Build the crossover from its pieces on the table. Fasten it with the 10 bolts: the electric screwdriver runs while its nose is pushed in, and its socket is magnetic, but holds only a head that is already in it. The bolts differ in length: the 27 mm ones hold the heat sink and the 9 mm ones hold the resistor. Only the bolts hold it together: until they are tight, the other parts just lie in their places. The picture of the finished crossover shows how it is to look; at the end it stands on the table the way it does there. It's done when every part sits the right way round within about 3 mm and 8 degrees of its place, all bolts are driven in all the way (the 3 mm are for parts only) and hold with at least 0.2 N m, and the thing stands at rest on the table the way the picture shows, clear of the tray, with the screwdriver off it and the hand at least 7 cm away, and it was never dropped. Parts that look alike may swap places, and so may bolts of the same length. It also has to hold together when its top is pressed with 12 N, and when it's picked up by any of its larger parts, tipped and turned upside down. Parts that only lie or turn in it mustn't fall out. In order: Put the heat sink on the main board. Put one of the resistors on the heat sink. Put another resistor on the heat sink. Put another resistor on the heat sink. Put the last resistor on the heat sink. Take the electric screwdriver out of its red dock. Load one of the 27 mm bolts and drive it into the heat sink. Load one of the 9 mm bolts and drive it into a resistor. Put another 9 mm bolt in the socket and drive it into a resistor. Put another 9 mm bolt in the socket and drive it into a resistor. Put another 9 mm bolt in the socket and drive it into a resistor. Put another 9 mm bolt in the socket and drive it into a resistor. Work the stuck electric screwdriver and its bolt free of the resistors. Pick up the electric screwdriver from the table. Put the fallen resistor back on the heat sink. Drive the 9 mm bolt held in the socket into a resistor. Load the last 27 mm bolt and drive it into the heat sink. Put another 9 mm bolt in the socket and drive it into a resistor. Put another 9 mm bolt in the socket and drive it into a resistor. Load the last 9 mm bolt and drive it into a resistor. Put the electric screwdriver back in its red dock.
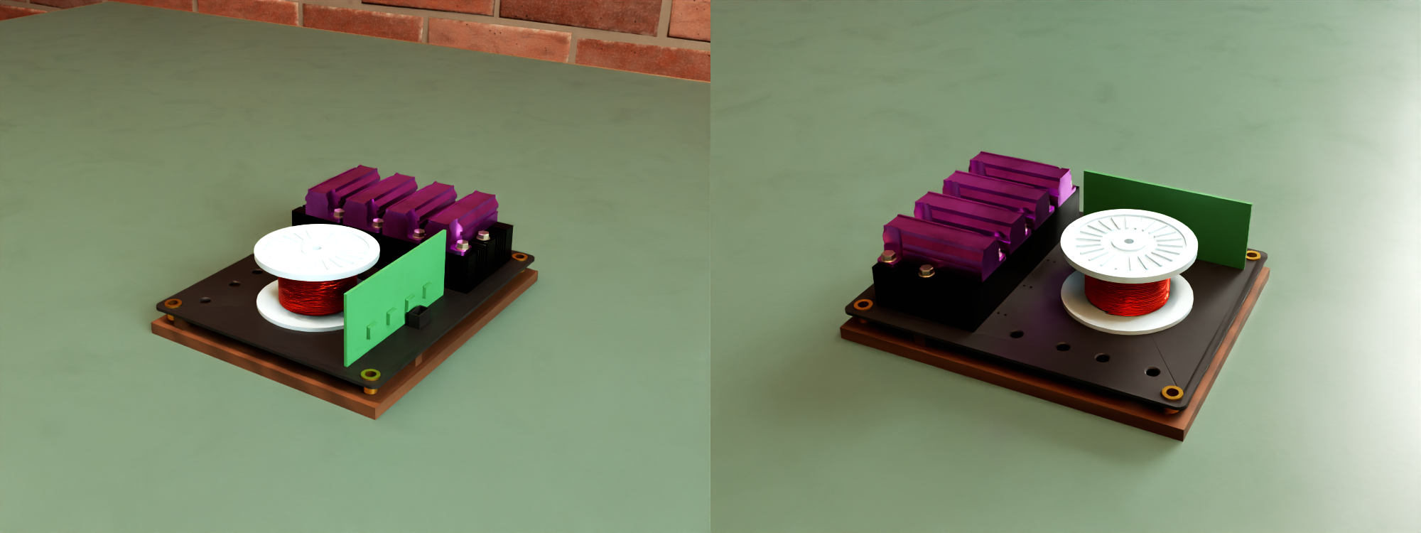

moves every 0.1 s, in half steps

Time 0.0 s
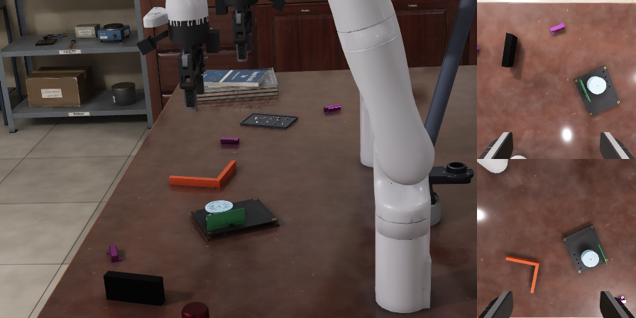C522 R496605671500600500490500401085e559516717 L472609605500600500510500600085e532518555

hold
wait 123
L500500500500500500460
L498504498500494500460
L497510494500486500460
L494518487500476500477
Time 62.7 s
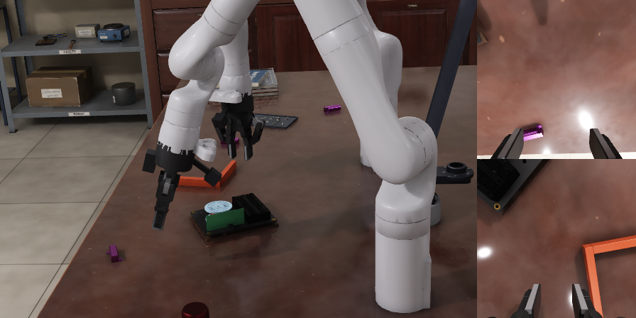C522 R489671697500600500414500552034e533526702 L449667600469595493501493400068e516528584

R487502601502552500500 L478540540502484516500
R487500601500552500500 L477540538502484516500
R487502603500552500500 L475538538504484516500
R485502603500552500500e476510526 L477538538504484516500
R487504601502552500500 L477534534504486514500
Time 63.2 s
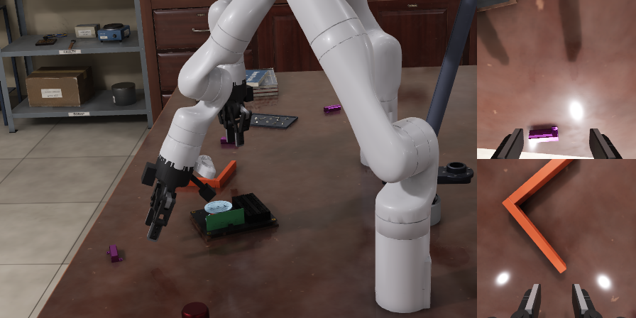C522 R486672723500600500448500585034e528527710 L443677610458590490517497401068e517539606

R487502601502552500500 L482528529502488512500
R489502603500552500500 L487518520502492510500
R488502605500552500500 L496512515501496506500
R488504605500552500500 L497504505
R489504601500550500500
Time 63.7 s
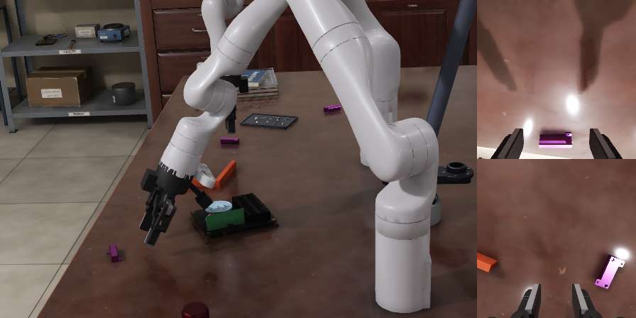C522 R483672750500600500493500600034e521531720 L441682615453588489523500403068e520546618

R490502591500544500500
R492502568500536500500
R497502545500524500500
R498500527502514500500
R498500512502506500500
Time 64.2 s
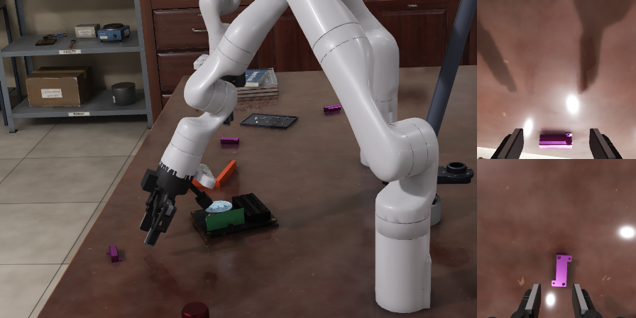C522 R481673767501600500521500598034e515535726 L441682615453587489523500403068e520546618

hold
hold
R502500498500500500500
hold
hold
hold
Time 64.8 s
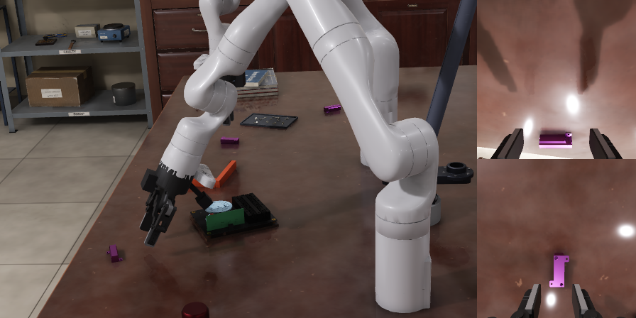C522 R481673767501600500522500598034e515535726 L441682615453587489523500403068e520546618

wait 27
L498500500
L494500499501500496500
L490500498503500491500
L483498495504500487500
L479498495503500481500
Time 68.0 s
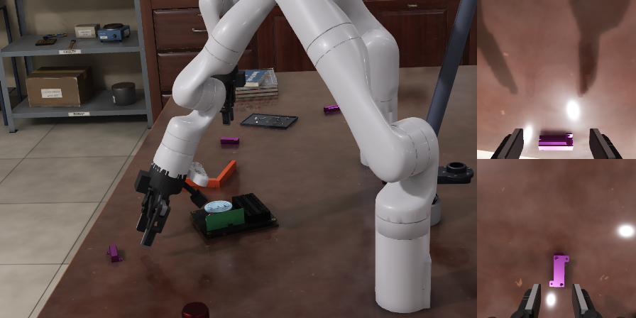C522 R481673767501600500522500598034e515535726 L438682614459591490523500403068e514544612

L467498493505500477500
L463496494508500474500
L460496490508498472500
L462496492508500471500
L463496494508500471500
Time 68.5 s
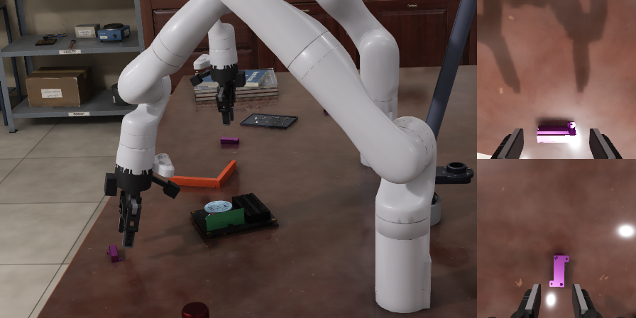C522 R481673767501600500522500598034e515535726 L429681613481598495523499403068e494546590

L464500491508500471500
L469502495508500474500
L477510493507500479500
L483518496506500485500
L489526496502500490500
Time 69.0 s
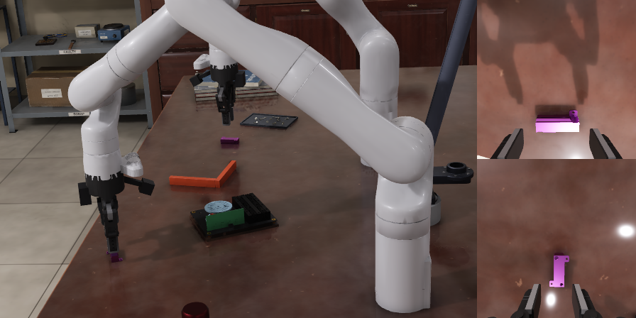C522 R481673767501600500522500598034e515535726 L422683611499600500523500403068e480556580

L496528499
L498524502
L498516500
L498512498
hold
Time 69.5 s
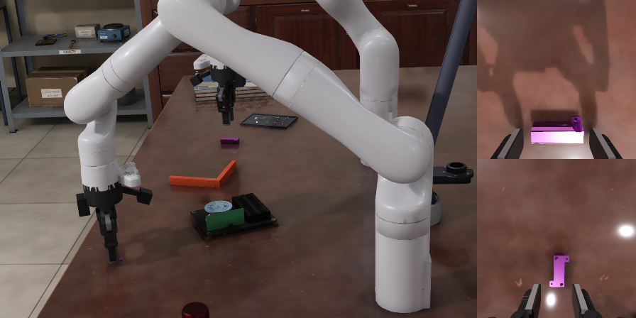C522 R481673767501600500522500598034e515535726 L422688611500600500523500403068e476561580

hold
L500498500500500500460
L500498500500500500460
L500498500500500500460
L500500502500500500460
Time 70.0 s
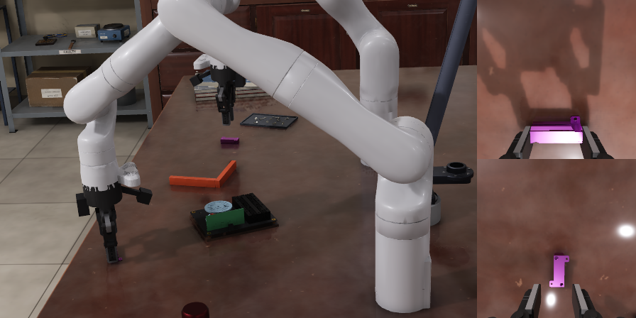C522 R481673767501600500522500598034e515535726 L422688611500600500523500403049e476560580

L500502502500500500490
L500500500500500500490
L500500500500500500490
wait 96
L500494500
L500484500
L502470502
L507460505500504500500
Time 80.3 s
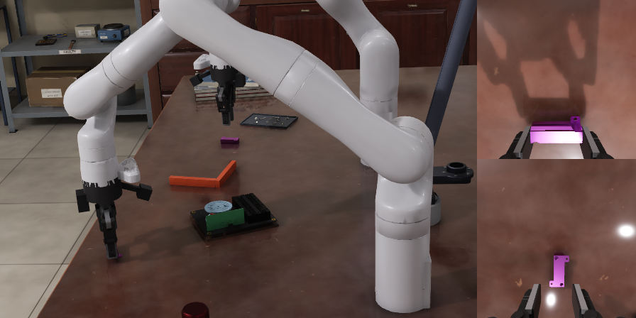C522 R481673767501600500522500598034e515535726 L422686611500600500523500403049e478559579

L522456513500514500500
L538454523500524500500
L560462533500534500500
L575472541500544500500
L586482550500550500500
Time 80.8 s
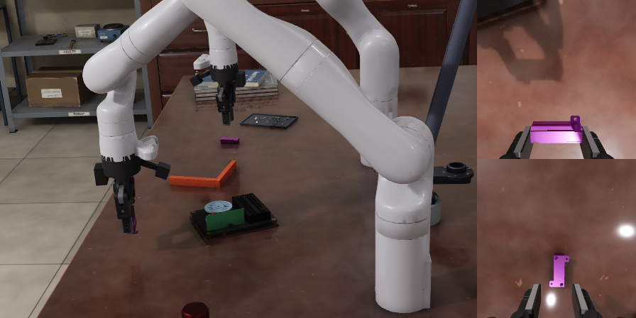C522 R481673767501600500522500598034e515535726 L434675618500600501499501400049e486549579

L591486551498554500500
L591484551498554500500e533472507
L592480549500554498500
L592480549500554498500
L595482550500554498500
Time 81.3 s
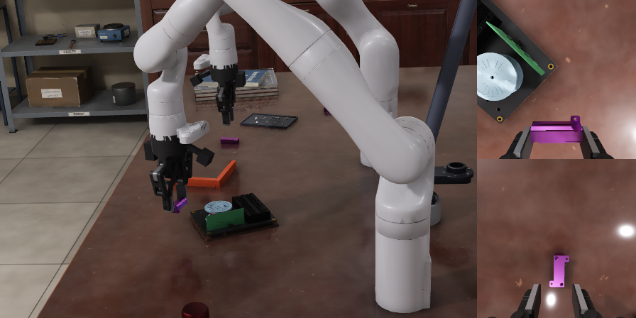C522 R481673767501600500522500598034e515535726 L458670631500600500451500413049e495541582

L595486552500554500500
L593488553500554500500
L593490555500554498500
L591486555500554500500
L580494546500548500500
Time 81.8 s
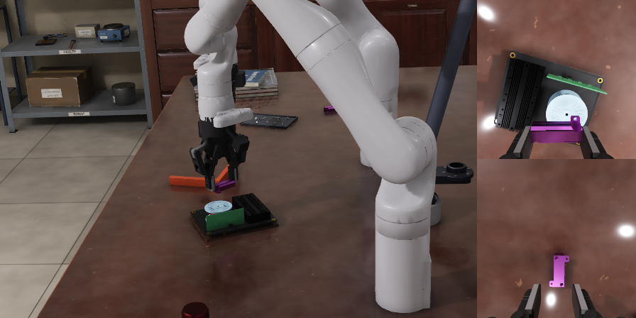C522 R481673767501600500522500598034e515535726 L482667645500600500416500446049e503537587

L568506536500540500500
L546520523500526498500
L531528516500516498500
L513530508
L505522503502502500500
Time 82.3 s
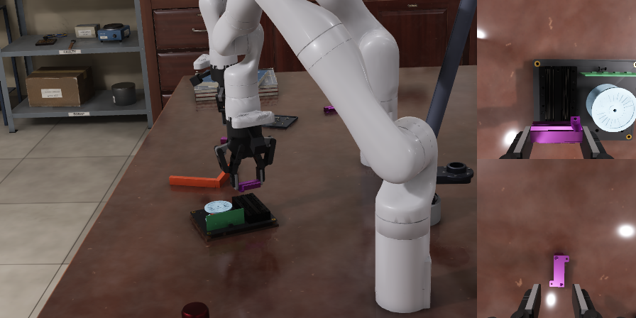C522 R481673767501600500522500598034e515535726 L494672651500600499406500466049e504539593

L500514500
hold
hold
hold
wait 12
L500502500
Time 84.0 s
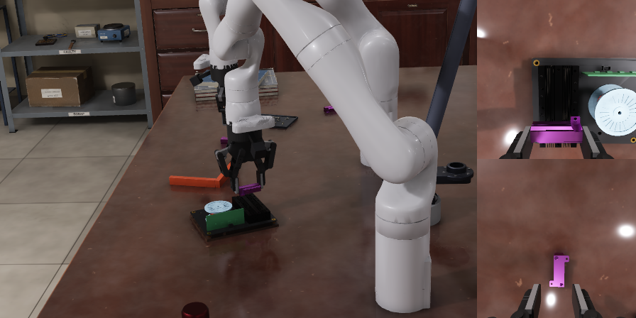C522 R481673767501600500522500598034e515535726 L494673651500600500406500467049e503540594

L500506500
L498512500
L498516500
L498518500
L500518502
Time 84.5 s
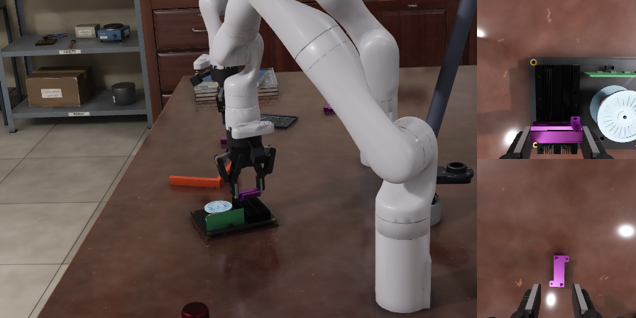C522 R481673767501600500522500598034e515535726 L493676651500600500406500467049e502542595

L500516500
L500512500
L498508500
L498506500
L500506500502502500500
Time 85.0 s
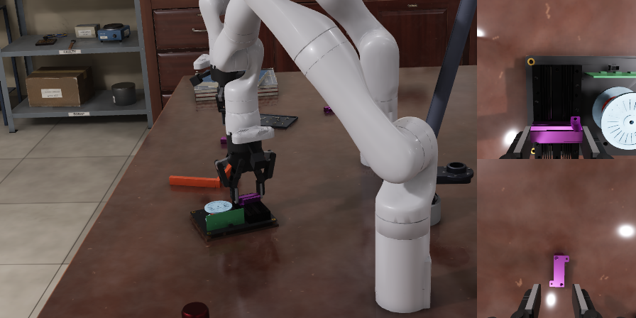C522 R481673767501600500522500598034e515535726 L493679651500600500406500467049e501543597

hold
hold
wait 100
L500504500500500500514
L500504500500500500508
hold
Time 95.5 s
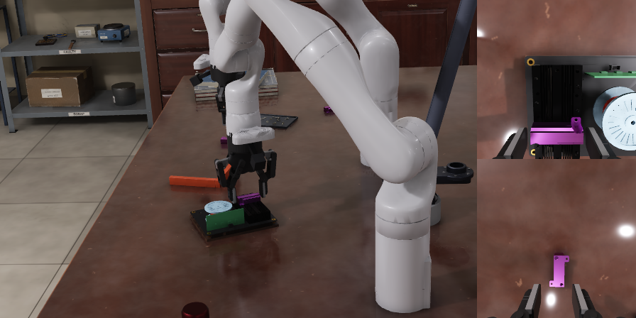C522 R481673767501600500522500598034e515535726 L493680651500600500405500467064e501543597

hold
hold
hold
L500498500
L500492500
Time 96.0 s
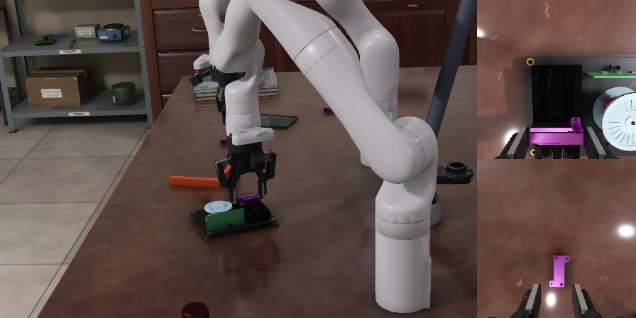C522 R481673767501600500522500598034e515535726 L493680651500600500405500467057e501543597

L498482500
L498464498502498500500
L498450498504494499509
L498442498506486497500
L494444499511474494500
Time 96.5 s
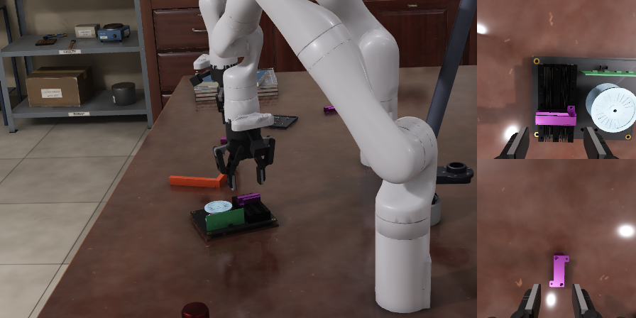C522 R481673767501600500522500598034e515535726 L493672651500600502406501465058e504538591

L490452502519460489500
L490466503524450484500
L489476506530444481500
L491480505531440477500
L488482504528438473500
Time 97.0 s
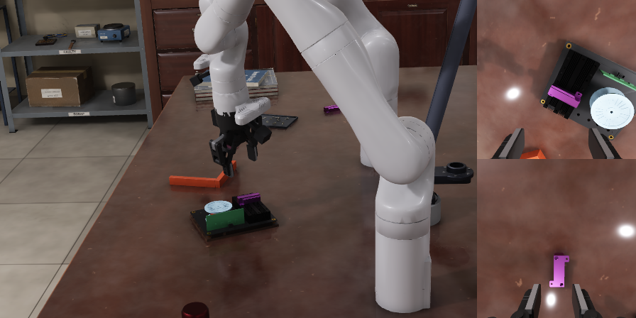C522 R481673767501600500522500598034e515535726 L490661652507596526434524429066e505532575

L486482504528440469500e466508424
L486482504529442465500
L488484504528444461500
L489482506526446458500
L486482504526448456500
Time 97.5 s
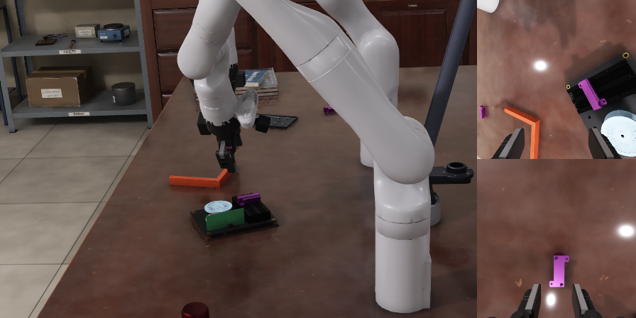C522 R481673767501600500522500598034e515535726 L487656653514584553488555417066e496536556

L486482504525450452500
L486482504525452450500
L488484504524456446500
L488484504524458444500
L488484504523462442500
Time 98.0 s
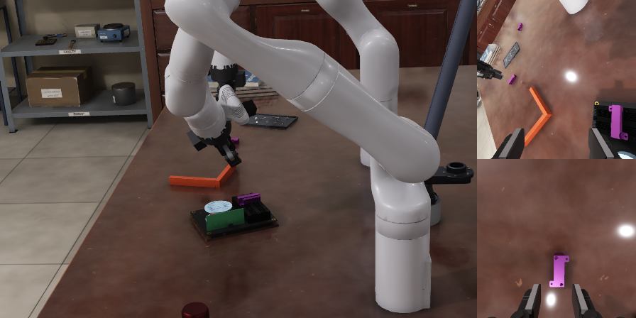C522 R481673767501600500522500598034e515535726 L483651654520563575548561437066e483551535

L488482504521464440500
L486482504521468436500
L488480504521472436500
L486482502520474434500
L486480502520478432500
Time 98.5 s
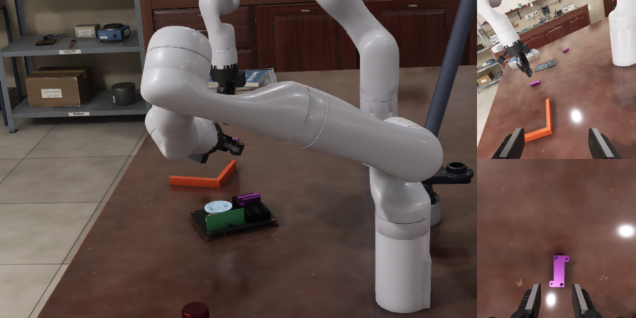C522 R481673767501600500522500598034e515535726 L480646655524535590589530465066e472574518

L484482502520482432500
L488482502518488434500e478590473
L490484502515492441500
L492486501513494452500
L494490503509496466500
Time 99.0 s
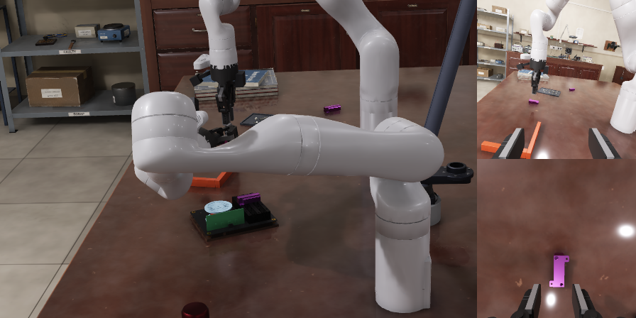C522 R481673767501600500522500598034e515535726 L477642655525508596595481477066e467593512

L496496501507498481500
L498498500503500491500
L500500500
L500498502500500500500
hold
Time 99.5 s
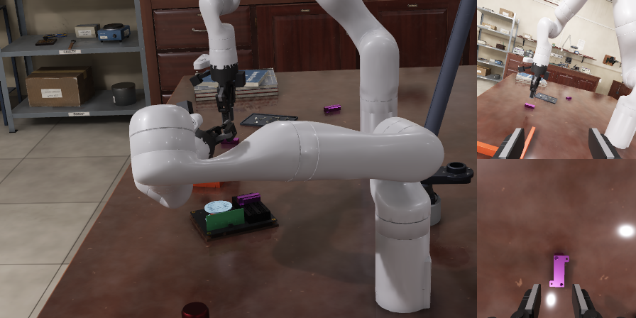C522 R481673767501600500522500598034e515535726 L476641655525503597594473477066e466597512

hold
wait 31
R498504500
R500512502
R501524504
R501534506
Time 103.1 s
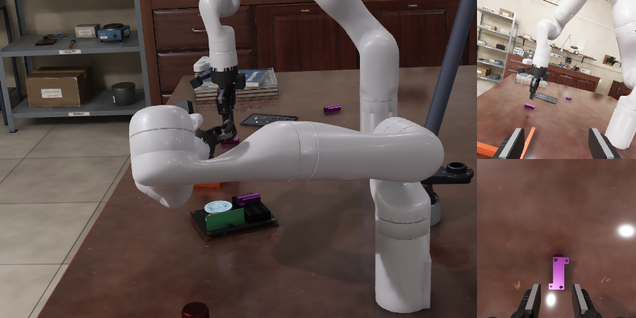C522 R481675767501600500522500597034e513536727 L476641656525503597594473477067e466597512

R499540506
R501544504
R501540504e476522512
R502534502
R500522500
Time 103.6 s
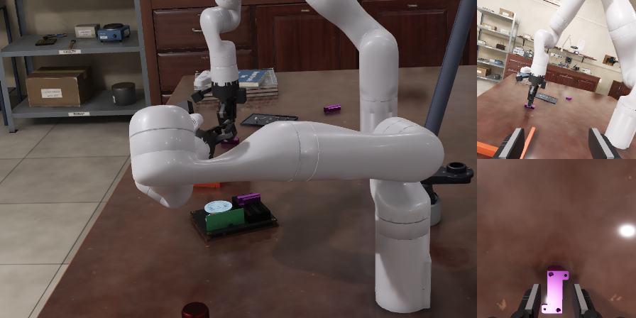C522 R481685768501600500522500598034e507542731 L476641656525503597594473477066e466597512

R500514498
R500506498
hold
hold
R500500500500500500466
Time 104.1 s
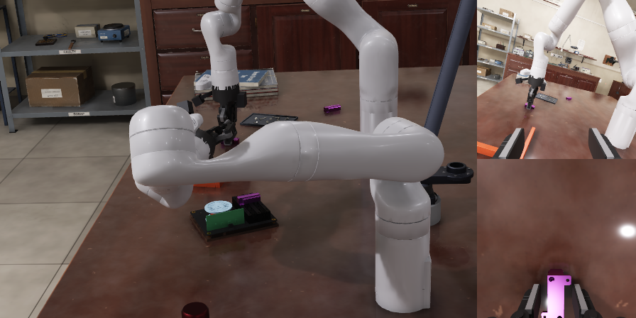C522 R481687768501600500522500597034e506543732 L476641656525503597594473477067e466597512

hold
hold
hold
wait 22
R500498500
R500492500
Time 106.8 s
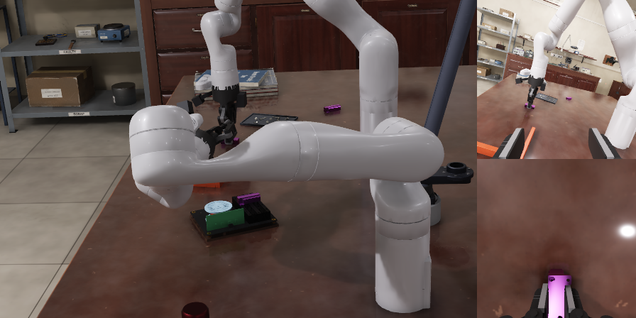C522 R481687768501600500522500597015e506543732 L476641656525503597594473477067e466597512

R500480500
R500466498
R499456494498500500500
R499450482492502501500
R501450464483504505500
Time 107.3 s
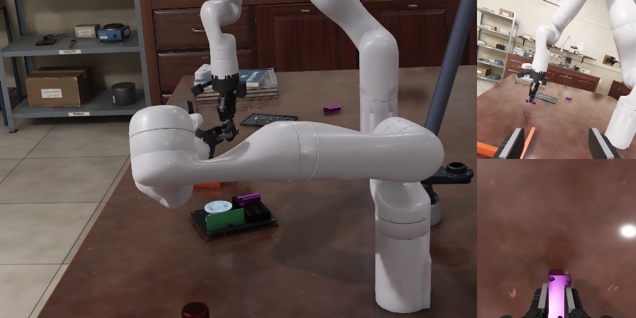C522 R481678766500600498523502597015e512537729 L476641656525503597594473477067e466597512

R497454444473504506500
R497460426465506507500
R497462411459506508500
R498464405453508509500e522492539
R499466399449508510500
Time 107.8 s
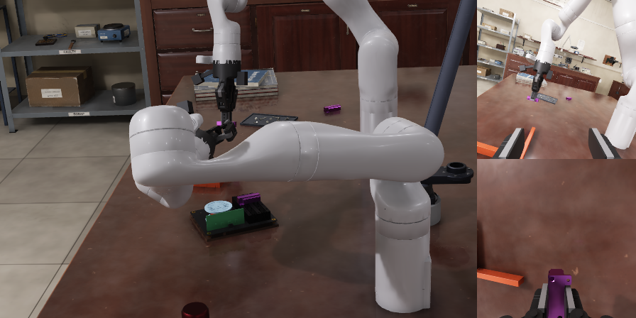C522 R480667747493594468527533591015e521532736 L476641656525503597594473477066e466597512

R503468398449508508500
R503466398449508508500
R503466400449508508500
R503466398449506508500
R503466398448506506500
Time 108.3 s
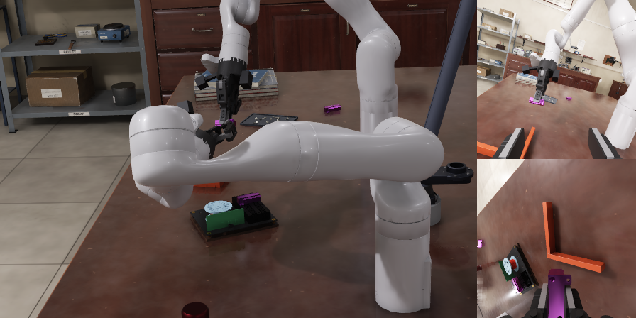C522 R481659721484571432528570566015e522534746 L476641656525503597594473477066e466597512

R501466401448506506500e467540548
R501466403448506506500
R501464403448506504500
R501464403448504504500
R501464401448504504500
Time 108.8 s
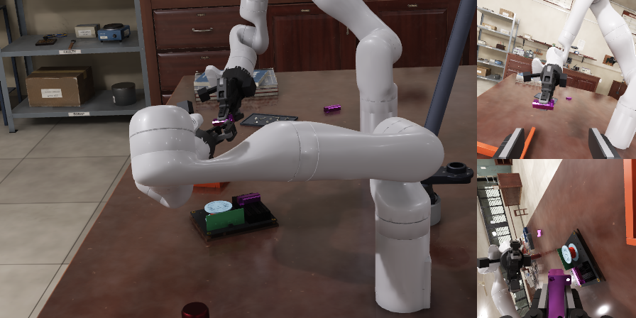C522 R481649695478535409527592528015e513545757 L476641656525503597594473477066e466597512

R499466403450502504500
R501468415456502503500
R504474431462502504500
R505482451472502502500
R501490469482502501500
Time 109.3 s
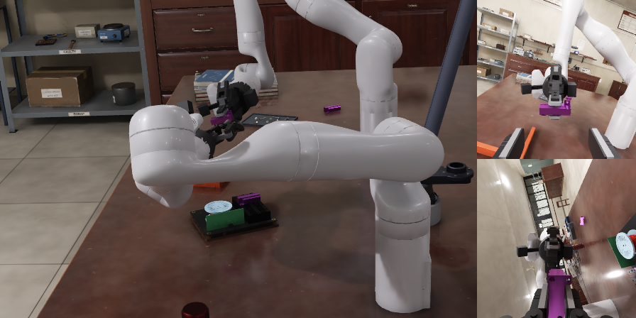C522 R481642675476500403524597494015e500564764 L476641656525503597594473477066e466597512

R500496486
R501500494
hold
hold
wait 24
L502500502
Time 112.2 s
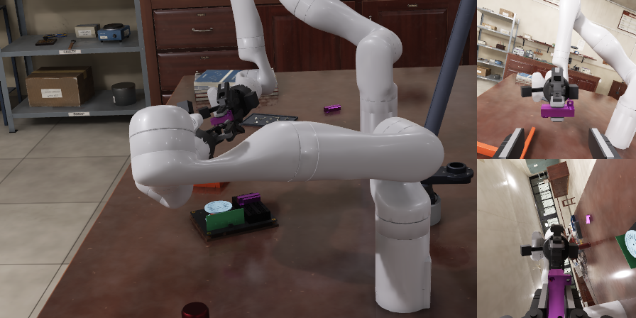C522 R481641673476497403524597491015e498566764 L476641656525503597594473477066e466597512

L503502510
L507502519502500500500
L511504531
L512506537502500500500
L513506543502500500500
